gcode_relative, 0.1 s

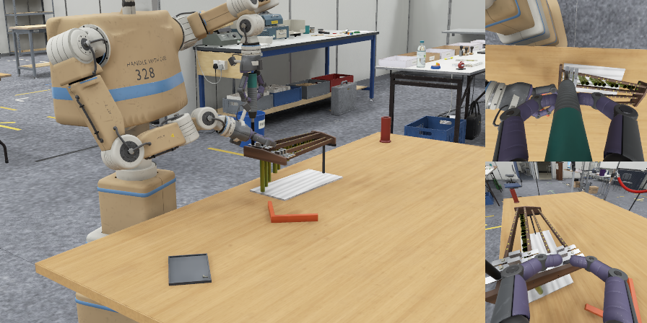R 402 149 180, 64 65 -41, 72 -70 0, 10, tips 0 -14 130, 0 13 130. L 313 202 292, 0 0 -100, 21 98 0, 24, tips 0 22 130, 0 -18 130. Base. Camera 1088 -1554 640, -40 87 -27, 91 41 -3

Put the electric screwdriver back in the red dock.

T2 G91 G1 X0.4 Y3.1 Z0.1 A-1.2 B0.4 C0.0 S8.7
